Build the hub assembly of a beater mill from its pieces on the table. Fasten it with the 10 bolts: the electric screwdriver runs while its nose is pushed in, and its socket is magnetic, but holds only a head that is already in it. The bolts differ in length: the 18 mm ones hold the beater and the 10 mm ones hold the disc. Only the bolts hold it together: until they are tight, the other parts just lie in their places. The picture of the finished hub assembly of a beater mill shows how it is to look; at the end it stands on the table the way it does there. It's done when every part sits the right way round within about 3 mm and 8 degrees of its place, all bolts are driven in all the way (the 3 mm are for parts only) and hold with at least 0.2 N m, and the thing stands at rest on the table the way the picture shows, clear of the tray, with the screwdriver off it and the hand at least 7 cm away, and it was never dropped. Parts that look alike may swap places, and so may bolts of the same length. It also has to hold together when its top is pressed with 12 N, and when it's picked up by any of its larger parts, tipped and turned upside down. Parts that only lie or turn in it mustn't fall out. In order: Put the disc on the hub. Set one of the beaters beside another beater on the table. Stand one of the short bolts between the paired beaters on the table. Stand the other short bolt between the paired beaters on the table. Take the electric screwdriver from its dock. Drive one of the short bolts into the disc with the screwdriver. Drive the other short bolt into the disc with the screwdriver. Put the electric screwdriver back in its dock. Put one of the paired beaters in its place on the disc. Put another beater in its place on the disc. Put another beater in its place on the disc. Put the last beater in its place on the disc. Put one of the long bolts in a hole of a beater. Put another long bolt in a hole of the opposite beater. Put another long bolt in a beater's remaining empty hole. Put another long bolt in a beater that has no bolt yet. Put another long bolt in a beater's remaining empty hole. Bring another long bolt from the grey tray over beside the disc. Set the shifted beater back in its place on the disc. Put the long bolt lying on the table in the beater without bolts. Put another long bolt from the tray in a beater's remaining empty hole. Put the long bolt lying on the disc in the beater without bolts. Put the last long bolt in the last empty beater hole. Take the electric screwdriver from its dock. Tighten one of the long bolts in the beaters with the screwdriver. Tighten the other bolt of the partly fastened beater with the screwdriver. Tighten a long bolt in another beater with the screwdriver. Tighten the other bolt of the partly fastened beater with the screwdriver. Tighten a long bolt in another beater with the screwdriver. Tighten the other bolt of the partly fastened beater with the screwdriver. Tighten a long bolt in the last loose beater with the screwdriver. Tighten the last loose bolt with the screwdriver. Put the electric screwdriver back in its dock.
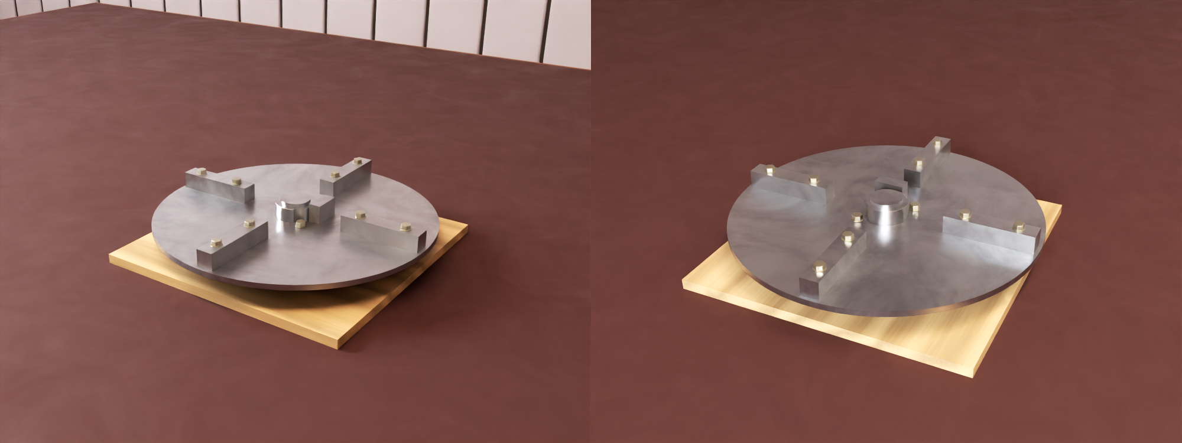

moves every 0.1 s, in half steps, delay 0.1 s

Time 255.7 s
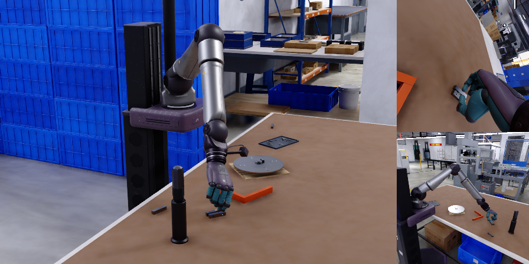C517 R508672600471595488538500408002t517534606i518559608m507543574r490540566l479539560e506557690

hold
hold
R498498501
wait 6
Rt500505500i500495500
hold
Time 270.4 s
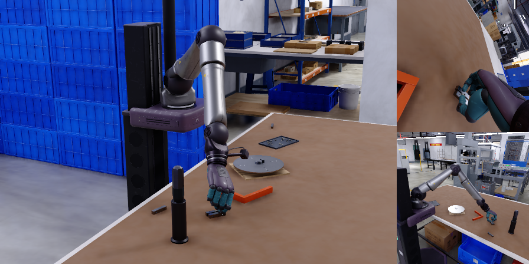C517 R509674600471595488538500408002t517534606i518559608m506543574r490540566l478539560e507558690

hold
R498498501
hold
hold
hold
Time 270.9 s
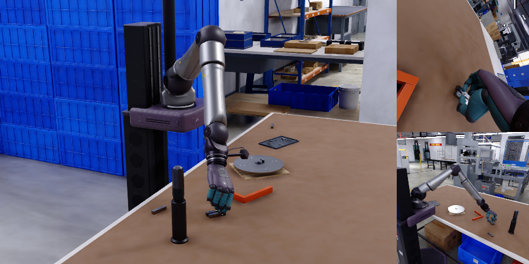C517 R509674600471595488538500408002t517534606i518559608m506543574r490540566l478539560e507558689

Rt500501500i500499500
Rt500505500i500495500
R500498500
Ri500495500
R499498498i501495500
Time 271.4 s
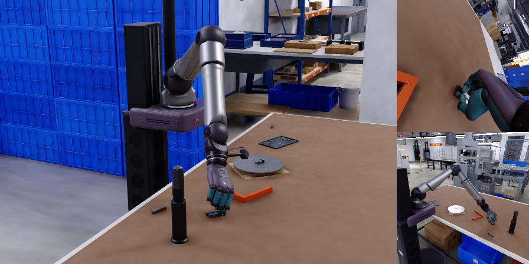C517 R509674600471595488538500408000t517538606i519555608m506543574r490540566l478539560e507558689

hold
Rt500503500
Rt501504500i500500499
Rt501500499i500498499
Rt500501498i500497498m500500498r500500498l501500498
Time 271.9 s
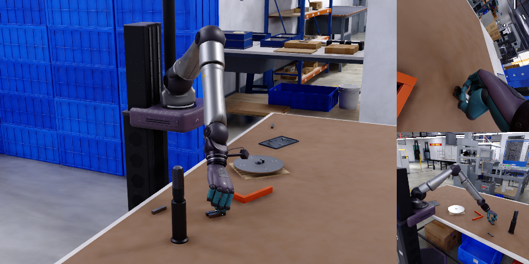C517 R509674600471595488538500408000t517541607i519553608m506543574r490540566l478539560e506558689

Rm500500497r500500497
Rm500500497l500500497
Rm500500498r500500498
Rm500500498
hold
Rr500501499
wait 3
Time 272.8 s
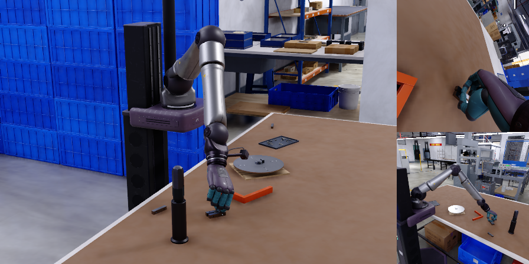C517 R509674600471595488538500408000t517540606i519551607m506543570r490541562l478539556e507558689

Rt501500500i500500499m500500501r500500501
Rt500498500i499504500m500500502r500500502l500500502
Rt500497501i499506501r500499503l501499502
Ri499506501m500500502r500499503l500500502
Rt500498500m500500502r500500502l500500502
Rm500500502r500500501
hold
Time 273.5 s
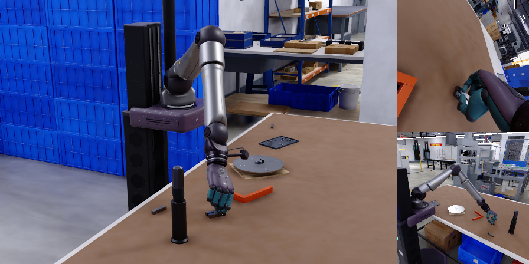C517 R509674600471595488538500408000t517536606i518558608m506543574r490540566l478539560e507558689

hold
R499494503
R498490504
R496480505
R492474505
R487468509
R485470510
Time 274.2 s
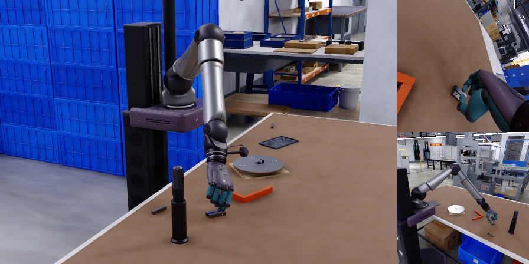C517 R508671600471595488539500408000t517536606i518558608m506543574r490540566l478539560e505556690

R487474509
R492484505
R495492503
hold
hold
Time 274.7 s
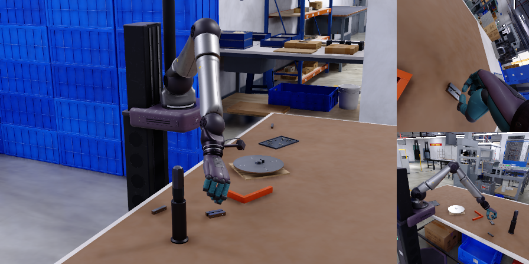C517 R506667601471595488538500408000t517536606i518558608m506543574r490540566l478539560e503553692

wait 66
Rt501496505i499505506
Rt500484514i497519515
Rt499467518i496536516
Rt500461512i498537509
Rt499468503i500527500
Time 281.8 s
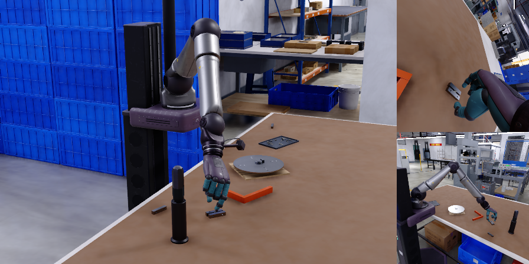C517 R506667601471595488538500408037t517512623i514587626m506543574r490540566l478539560e503553692

Rt498483499
Rt498493498
hold
hold
hold
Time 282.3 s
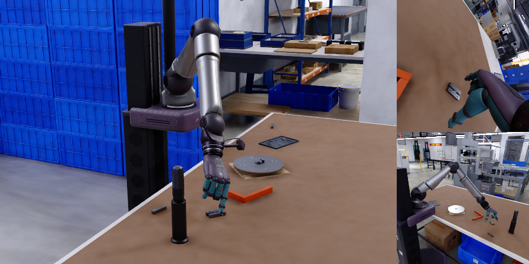C517 R506667601471595488538500408072t515487623i515606624m506543574r490540566l478539560e503553692

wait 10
R500494507
R505486518500498500500
R514478536500492500500t500507502i500496502
R525472563502486499500
R534472588503478498500t500508501i500492501
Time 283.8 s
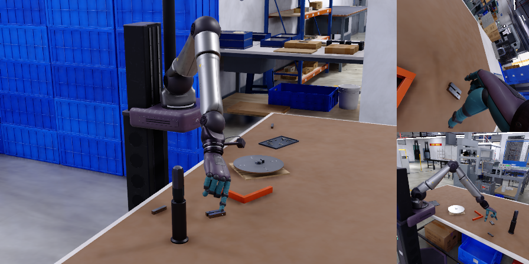C517 R507665604471595488540500408070t515489623i515604624m506543574r490540566l478539560e503550694

R542476604505474497500i500493500
R546482613507470496500t500509500i500494500
R548486612507468496500t500504501i500494500
R545488612507468496500t500494498i500493500
R542492611508468497500t500490498i500494500
